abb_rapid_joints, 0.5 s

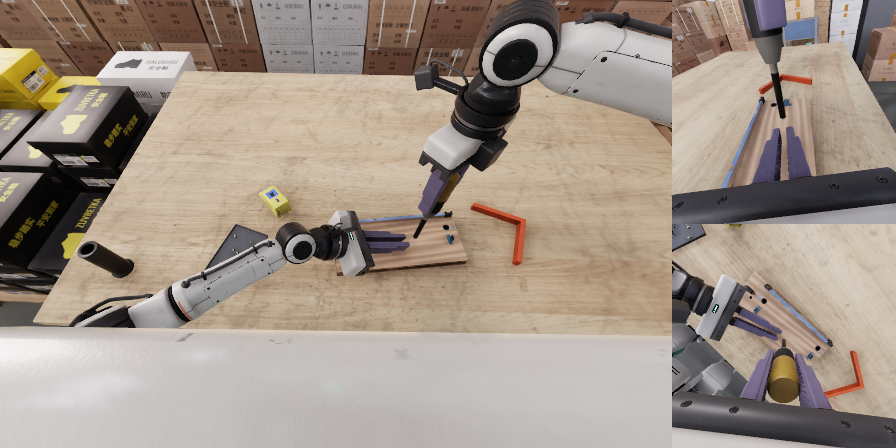R joints 85 44 -85 110 88 -93 27, 427 -174 207, 0 0 -100, 63 -78 0, 34. L joints 24 18 -61 92 61 -30 145, 419 -144 55, 25 -85 -46, -96 -28 0, 10. Torso joints 402. Base. Camera 138 1 596, 52 1 -86, 1 -100 0
T_ROB_R: MoveAbsJ [85.3,43.6,-84.5,110.1,87.5,-93.3,27.2], vmax, fine, tool0;
T_ROB_R: g_MoveTo 34.2;
T_ROB_L: MoveAbsJ [24.2,18.2,-60.5,91.6,60.7,-30.5,144.7], vmax, fine, tool0;
T_ROB_L: g_MoveTo 9.8;
Set_torso [402.4];
Set_base [0.0,0.0,0.0];

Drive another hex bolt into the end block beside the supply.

T_ROB_R: MoveAbsJ [85.7,33.6,-84.5,98.8,86.8,-93.6,45.7], vmax, fine, tool0;
T_ROB_R: g_MoveTo 24.3;
T_ROB_L: MoveAbsJ [31.5,28.9,-58.7,107.9,52.5,-55.3,158.9], vmax, fine, tool0;
T_ROB_L: g_MoveTo 9.9;
Set_base [-0.1,0.0,0.0];
